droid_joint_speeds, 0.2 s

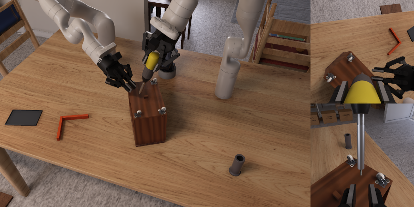R joints -45 50 -81 133 6 -8 53, 430 -39 263, 31 84 -45, 94 -35 0, 17. L joints -5 12 -33 78 -9 73 166, 472 74 434, 18 -38 -91, -24 -91 33, 37. Camera 1150 309 967, -67 -22 -71, -32 95 1

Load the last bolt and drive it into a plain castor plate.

[-0.48, -0.31, -0.27, -0.14, -0.06, 0.75, -0.10, 0.80, 0.23, -0.10, 0.01, 0.07, 0.45, 0.02, -0.22, 0.70]
